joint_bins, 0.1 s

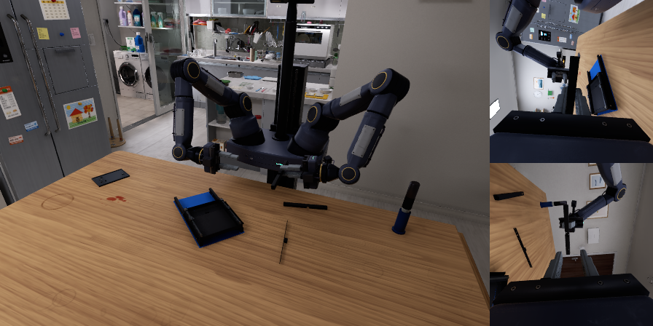R joints 9 51 -8 105 72 83 -68, 435 -48 240, -1 100 0, -1 0 100, 35. L joints 36 42 12 110 49 70 -57, 397 128 227, 0 -99 -16, -5 16 -99, 14. Torso joints 552. Base. Camera 1297 328 723, -83 -32 -46, -38 93 3

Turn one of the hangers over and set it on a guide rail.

128 128 128 128 128 128 128 80 125 135 135 131 137 123 121 0 128 128 128 128
